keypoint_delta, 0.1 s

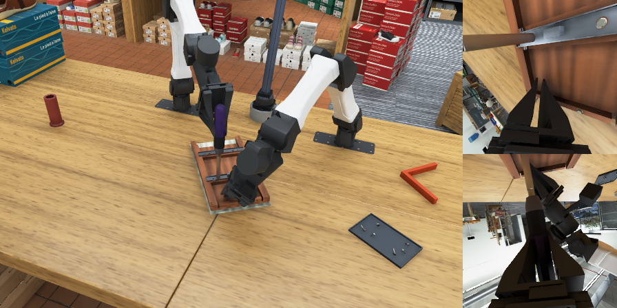R -13 546 845, 29 43 -86, 94 1 33, 27. L 7 692 776, -61 80 -1, 79 60 -15, 9. Camera 725, 2 59 81, 100 -3 0

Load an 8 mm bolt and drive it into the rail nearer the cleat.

R500499500510500504490500497 L500500500503503499496497501
